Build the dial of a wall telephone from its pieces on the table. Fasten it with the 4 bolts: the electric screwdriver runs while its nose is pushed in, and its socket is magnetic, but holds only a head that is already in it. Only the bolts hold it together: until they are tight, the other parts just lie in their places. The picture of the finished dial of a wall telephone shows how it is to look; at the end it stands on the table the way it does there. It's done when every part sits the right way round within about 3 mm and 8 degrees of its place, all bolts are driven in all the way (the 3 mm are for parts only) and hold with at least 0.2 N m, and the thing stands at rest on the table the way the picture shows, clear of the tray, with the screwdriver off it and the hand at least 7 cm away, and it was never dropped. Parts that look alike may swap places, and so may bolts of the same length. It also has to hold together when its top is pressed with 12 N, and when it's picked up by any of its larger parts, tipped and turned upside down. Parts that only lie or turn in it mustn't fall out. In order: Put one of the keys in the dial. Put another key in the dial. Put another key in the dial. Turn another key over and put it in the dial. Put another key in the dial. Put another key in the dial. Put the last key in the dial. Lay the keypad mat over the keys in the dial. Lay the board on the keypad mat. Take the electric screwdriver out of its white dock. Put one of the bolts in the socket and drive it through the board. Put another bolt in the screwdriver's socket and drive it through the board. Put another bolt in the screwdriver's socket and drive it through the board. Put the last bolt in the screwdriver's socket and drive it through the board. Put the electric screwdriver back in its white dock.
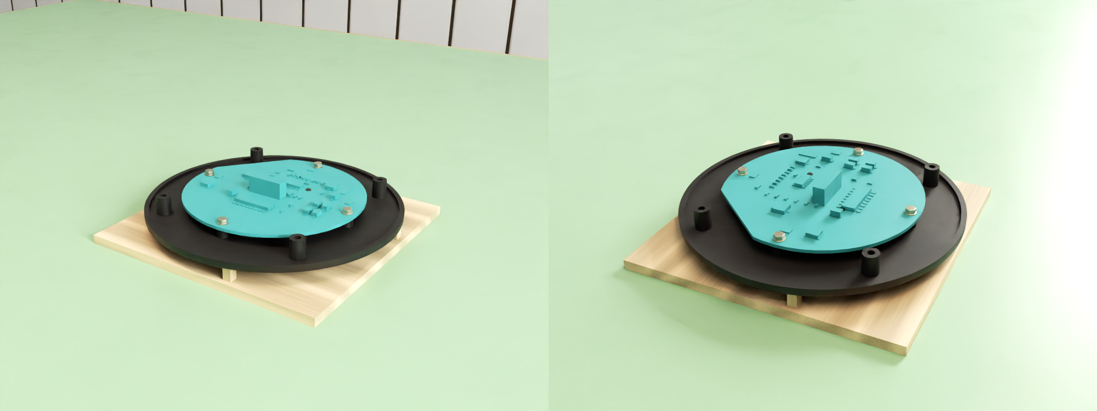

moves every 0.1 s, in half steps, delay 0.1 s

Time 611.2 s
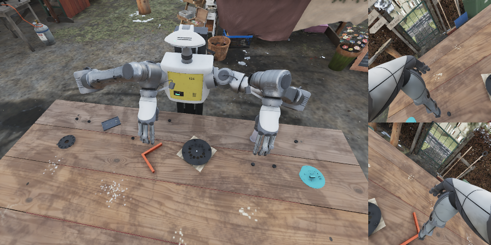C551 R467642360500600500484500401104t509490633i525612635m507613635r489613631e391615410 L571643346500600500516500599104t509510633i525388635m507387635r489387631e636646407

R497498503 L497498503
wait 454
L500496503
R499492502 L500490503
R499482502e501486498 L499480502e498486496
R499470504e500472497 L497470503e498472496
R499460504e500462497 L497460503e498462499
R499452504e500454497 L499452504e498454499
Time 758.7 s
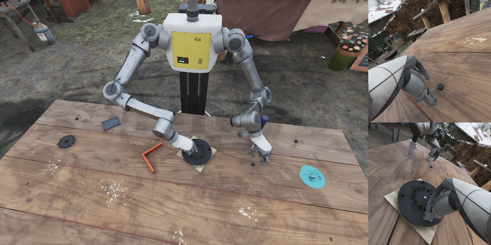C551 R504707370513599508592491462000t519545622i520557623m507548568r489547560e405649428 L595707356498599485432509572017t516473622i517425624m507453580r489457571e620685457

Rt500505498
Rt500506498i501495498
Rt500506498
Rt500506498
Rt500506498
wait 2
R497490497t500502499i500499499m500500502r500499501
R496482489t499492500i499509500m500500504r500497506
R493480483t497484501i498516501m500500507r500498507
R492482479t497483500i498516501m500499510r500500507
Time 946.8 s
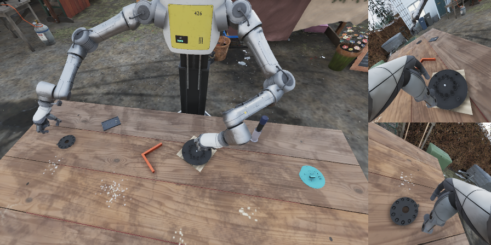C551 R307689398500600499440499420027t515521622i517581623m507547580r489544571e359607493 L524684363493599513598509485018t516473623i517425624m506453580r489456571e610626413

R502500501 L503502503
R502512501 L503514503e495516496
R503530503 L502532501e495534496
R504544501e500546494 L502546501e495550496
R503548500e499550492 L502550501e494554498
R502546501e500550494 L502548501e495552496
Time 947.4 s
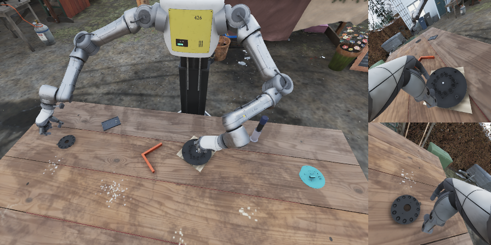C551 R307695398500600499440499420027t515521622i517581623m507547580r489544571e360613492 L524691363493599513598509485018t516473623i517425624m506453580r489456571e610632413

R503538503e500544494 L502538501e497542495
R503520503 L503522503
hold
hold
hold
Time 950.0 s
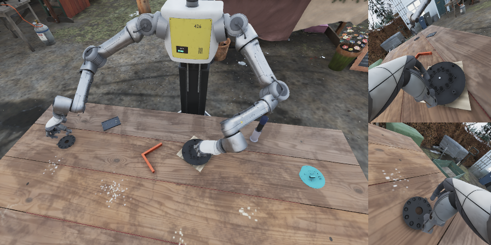C551 R315703394502600493405499468027t515521622i517581623m507547580r489544571e364631490 L524699363493599513598509485018t516473623i517425624m506453580r489456571e610641413

R515502495496536499500
R515502495497536500500e515520465
R515502495497538500500
R515500495497538500500
R517502496497536500500
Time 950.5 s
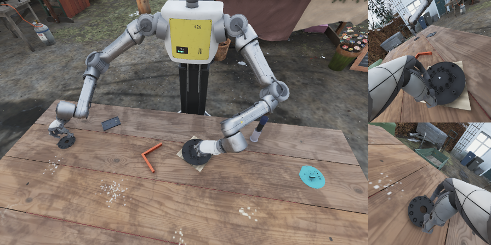C551 R318704392500599489400500502027t515521622i517581623m507547580r489544571e367637483 L524699363493599513598509485018t516473623i517425624m506453580r489456571e611641413

R517504496496536502500
R517504496496538502500
R517504493496538502500
R518504492497536503500
R517504493499532502500
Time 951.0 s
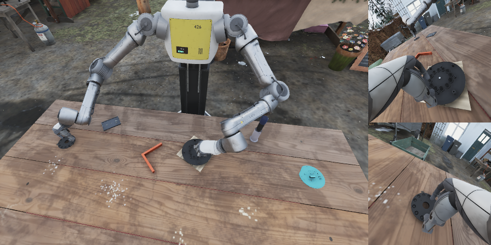C551 R322705390494599486407500536027t515521622i517581623m507547580r489544571e373642475 L524699363493599513598509485018t516473623i517425624m506453580r489456571e611641413

R515506495499526502500
R511506496499518502500
R507502498
R503498500
hold
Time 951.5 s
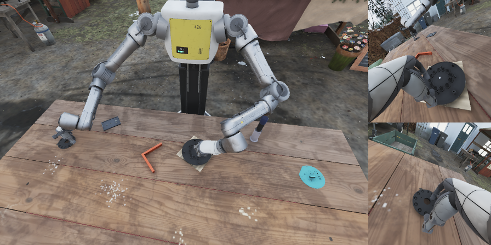C551 R324707388491599486414500551027t515521622i517581623m507547580r489544571e378645467 L524699363493599513598509485018t516473623i517425624m506453580r489456571e611641413

hold
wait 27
R502500501
R497510497
R495520493
R498524493e513500477
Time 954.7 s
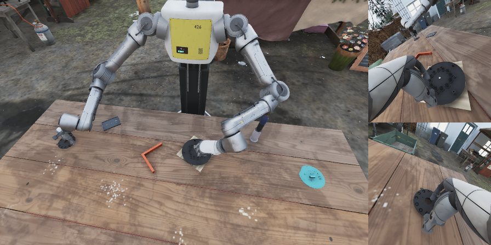C551 R323709388491599486414500551027t515521622i517581623m507547580r489544571e379645466 L524699363493599513598509485018t516473623i517425624m506453580r489456571e611641413

R501522498
R500510503 L502498501
R500504503
hold
hold
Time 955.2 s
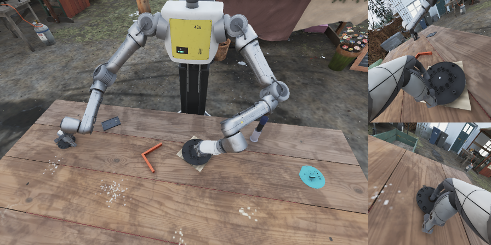C551 R323714387491599486414500551027t515521622i517581623m507547580r489544571e381646463 L524699363493599513598509485018t516473623i517425624m506453580r489456571e611641413

Rt500502500i500499500
R503498503t501505500i501496500
Rt501506500i501495500
Ri501495500
Rt500503500i500495500
Rt500502499i500498499
Rt500504499i500496499m500500497r500500498
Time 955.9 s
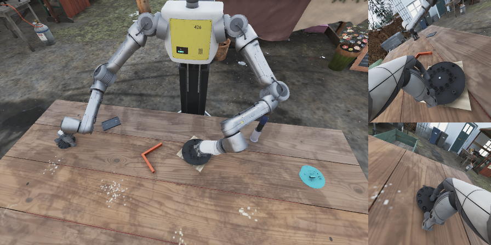C551 R323714387491599486414500551020t516526622i517577623m507547580r489544571e381646463 L524699363493599513598509485018t516473623i517425624m506453580r489456571e611641413

Rt500504499r500500497
Rt500505499i501495499m500500496r500500497
Rt500505499m500500497r500500497
Rt500505499m500500497r500500497
R502496501t500505499m500500497
R502492501t500505499r500501498
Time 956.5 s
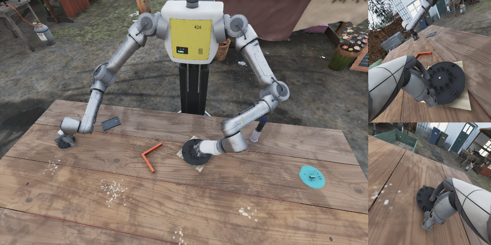C551 R323714387491599486414500551018t516527622i518576623m507547575r489544567e381646463 L524699363493599513598509485018t516473623i517425624m506453580r489456571e610641413

R502484501t500504499i500496499
R502478501t500504499
R502480504t500504499
Rt500504499
Rt500504499
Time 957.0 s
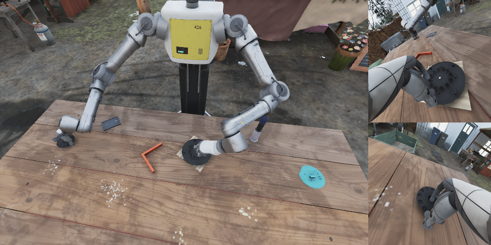C551 R323710387491599486414500551017t516528622i517575623m507547573r489545565e380645464 L524699363493599513598509485018t516473623i517425624m506453580r489456571e611641413

R502498501t500504499
Rt500504499
Ri501495499
Rt500505499m500500499r500500499
Rt500506499i501494499m500501498r500500498
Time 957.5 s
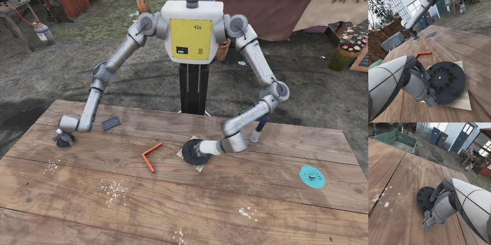C551 R323710387491599486414500551017t516528622i517575623m507547573r489545565e380645464 L524699363493599513598509485018t516473623i517425624m506453580r489456571e611641413

Rt500507499i501493498m500501497r500501498
Rt500508498i501492497r500501498
Rt501507499i501493498m500500497r500501498
Rt501506498
Ri501494499
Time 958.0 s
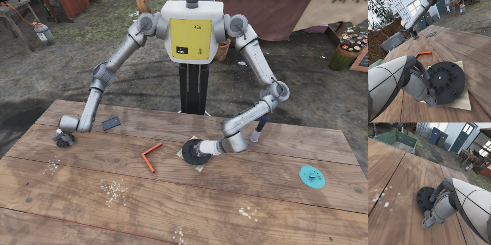C551 R323710387491599486414500551017t516528622i517574623m507548570r489546562e380645464 L524699363493599513598509485018t516473623i517425624m506453580r489456571e611641413

Rt500505499i500495499
Rt500504499m500500501
Rt500503500i500496499m500500502r500499501
Rt500502499i500497499m500500503r500499503
Rm500499504r500499504
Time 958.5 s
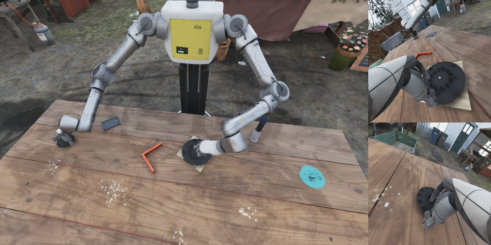C551 R323710387491599486414500551017t516528622i517574624m507548569r489546561e380645464 L524699363493599513598509485018t516473623i517425624m506453580r489456571e611641413

Ri500498499m500499504r500499504
Rt500502500m500499504r500499503
Rm500500503r500499502
Rt500503499i500497499
Rt500503499m500501500
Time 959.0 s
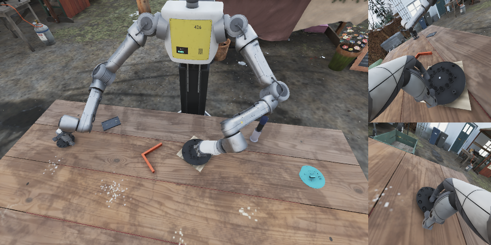C551 R323710387491599486414500551016t516528622i517574624m507547574r489544566e380645464 L524699363493599513598509485018t516473623i517425624m506453580r489456571e611641413

Rm500500499
hold
Rr500501499
hold
hold
hold
hold
Rm500500499
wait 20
L504496501t500501500
R503494503 L516486500
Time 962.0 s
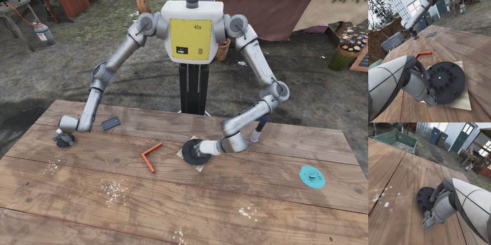C551 R323710387491599486414500551016t516528622i517574624m507547574r489545566e380645464 L524699363493599513598509485018t516473623i517425624m506453580r489456571e611641413

R504490501 L532478497
R513484501 L562476493500494500500
R524480500 L587480489500486500500
R538478499 L603486486498476499500
R546482496500498500500 L605490486498468499500
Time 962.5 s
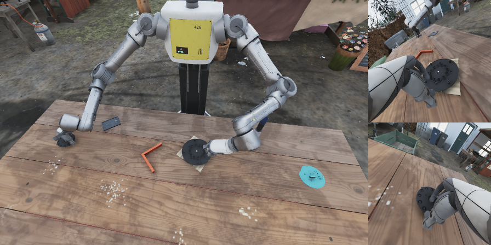C551 R326708387491599486414500551016t516528622i517574624m507547574r489545566e379645465 L538694360493599512599508492019t516474623i517425624m506453580r489456571e619638416

R551488497500492500500 L604490485498464499500
R552492498500486500500 L601492485498462499500
R551492500500482500500e495504517 L600496487497460497500
R551492497498480499500 L598498488497460497500
R548492497500480497500 L594500490497462497500
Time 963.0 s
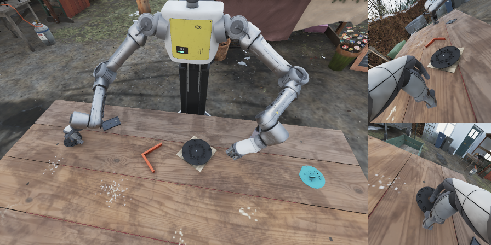C551 R339705385492598485409499541016t516528622i517574624m507547574r489545566e378647470 L565693356491599507596507526019t516474623i517425624m506453580r489456571e636633429

R544494496501480498500 L590500491498462496500e539476540
R541494496501478498500 L587500492500462497500
R540498497500478500500 L586498490498462499500
R538496499500478500500 L584500489497460497500
R535496499500478500500 L583502488498462496500
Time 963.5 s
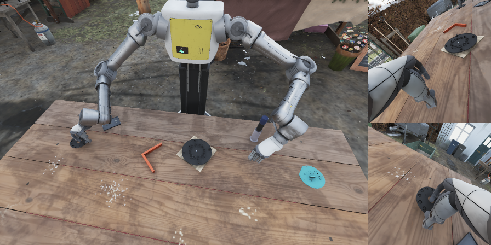C551 R351704384495599484403499523016t516528622i517574624m507547574r489545566e377648475 L588693353491600503582506557019t516474623i517425624m506453580r489456571e647626441

R535496499501478498500 L581502489498462496500
R535496496500478497500e492494509 L581502489498462496500
R534496498498478499500 L582504492498462496500
R533496499500480500500 L583504490498460496500
R534496501500480500500 L581506489500460497500
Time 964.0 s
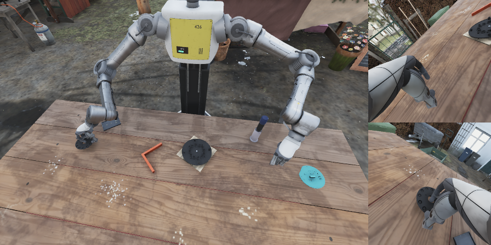C551 R360703383499599484400499503016t516528622i517574624m507547574r489545566e375648479 L611694349493600500557504582019t516474623i517425624m506453580r489456571e653622450

R534496498500478500500 L583506488501462496500
R533498499500478500500 L581506489501462496500
R531496498500478497500 L579506489500460494500
R531496498500478497500 L579508489500460494500
R530496500500478500500e493492505 L581508489501462496500
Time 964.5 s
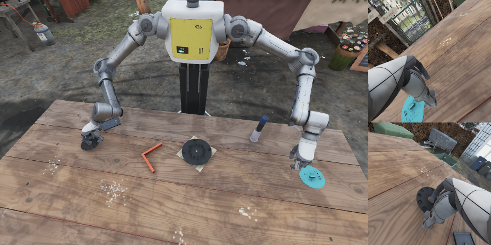C551 R369702382502599484401500483016t516528622i517574624m507547574r489545566e374647482 L632696345496600499524502597019t516474623i517425624m506453580r489456571e654623454

R531498501500478500500 L583506488500462497500
R530498500500478500500 L583508490500460497500
R531500498498480499500 L584510492501460496500
R530498500498480499500 L586512490501462496500
R530498500500478500500 L587514489501462496500
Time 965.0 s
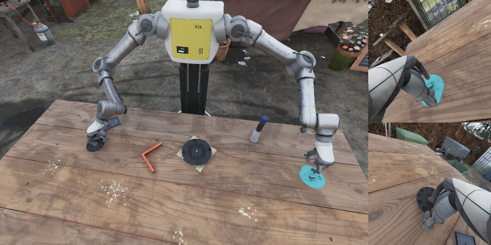C551 R378702382505599485407499464016t516528622i517574624m507547574r489545566e373646484 L655698342498600499489501599019t516474623i517425624m506453580r489456571e653627455

R528498498500478500500 L586514487501466496500
R528498498501478498500 L567514490503476497500
R528498498501478498500e493490499 L546512493501486496500
R528498498498478499500 L524508497500494497500
R528498501498478499500
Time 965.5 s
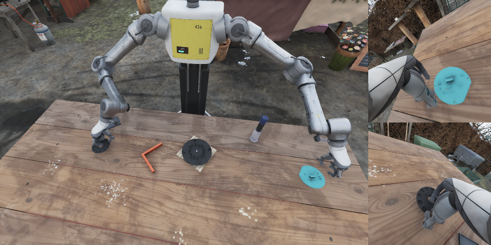C551 R385702381508599487415500448016t516528622i517574624m507547574r489545566e372645485 L673702339500600500468500595019t516474623i517425624m506453580r489456571e649631448

R528496501500480500500
R527496500500480500500
R530498497498478499500
R527500497498478499500
R527498497500478500500
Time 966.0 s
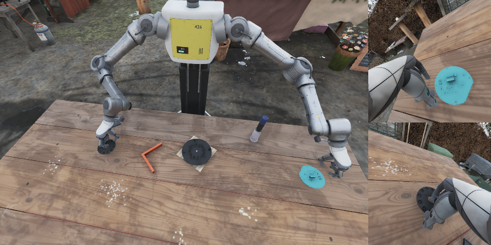C551 R394702380510599488428499431016t516528622i517574624m507547574r489545566e371644485 L674703339501600500467500595019t516474623i517425624m506453580r489456571e648632448

R528496498500478500500e495488490
R528496498500478500500
R528498498501480498500
R528498498500478497500
R528498498498478499500
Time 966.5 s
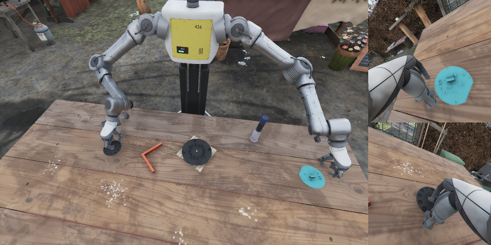C551 R401702379512599491443500418016t516528622i517574624m507547574r489545566e370641484 L674703339501600500467500595019t516474623i517425624m506453580r489456571e648632448

R528498498500478500500
R528500498500478500500
R528500498500480500500
R530498500500480500500
R530496500498478499500
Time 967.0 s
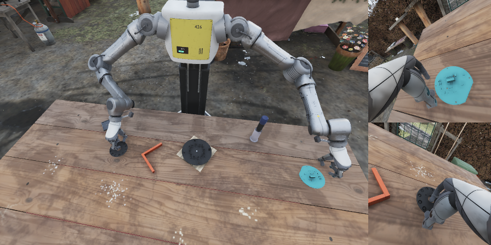C551 R408702378513599494458500409016t516528622i517574624m507547574r489545566e369640483 L674703339501600500467500595019t516474623i517425624m506453580r489456571e648632448

R527496500498478499500
R527498500500478500500
R526498501500480500500
R516496500500488500500
hold
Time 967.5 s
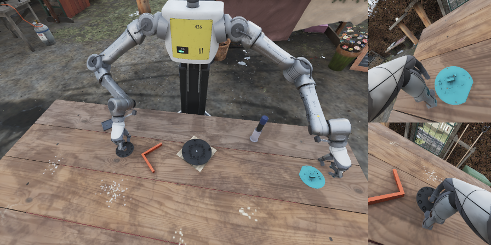C551 R417701378514599496478499402016t516528622i517574624m507547574r489545566e369639480 L674703339501600500467500595019t516474623i517425624m506453580r489456571e648632448

R499500502500500497500
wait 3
R500498503
hold
hold
R499498502500498500500
R507498501500492500500
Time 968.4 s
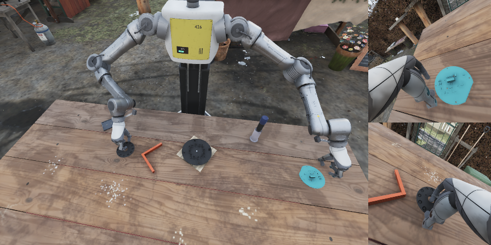C551 R417701378515599496478500402016t516528622i517574624m507547574r489545566e369638480 L674703339501600500467500595019t516474623i517425624m506453580r489456571e648632448

R518498500499484502500e498488485 L499494502
R525498498499480502500
R527496497500478500500
R528498498501478498500
R527498500500478500500
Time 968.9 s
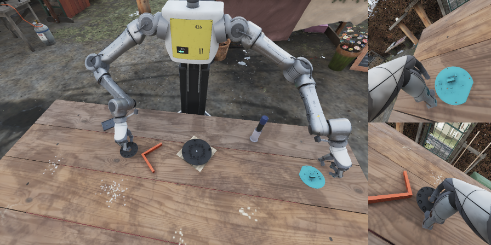C551 R422701377514599498492499400016t516528622i517574624m507547574r489545566e369636477 L674702339501600500467500595019t516474623i517425624m506453580r489456571e648631448

R527498500500478500500
R527496500498478499500
R527498500498478499500
R527498497500480500500
R527500497500480500500
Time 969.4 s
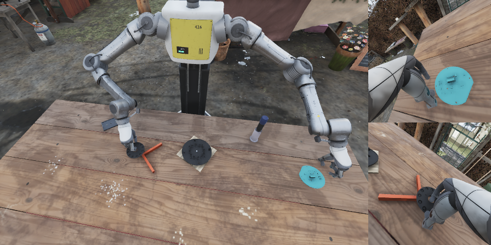C551 R429701376514599501512499401016t516528622i517574624m507547574r489545566e369634472 L674702339501600500467500595019t516474623i517425624m506453580r489456571e648631448

R528498498500478500500m500500501
R528498501501478498500
R530496500501478498500
R528498501500478500500
R528498498498478499500
